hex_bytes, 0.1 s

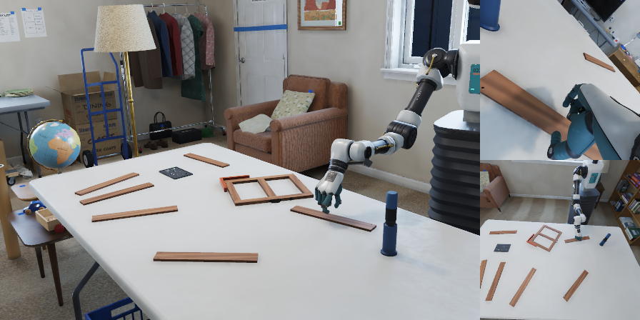R 290 664 1526, 0 100 0, -63 0 -78, 30, tips 15 16 107, 16 78 107, 6 43 74, -10 40 66, -22 39 60. Base. Camera 692, -1 29 96, 100 4 0

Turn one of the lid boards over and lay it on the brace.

8047FF860800800800AFD800800800800800800800800800800800800800800800800800800
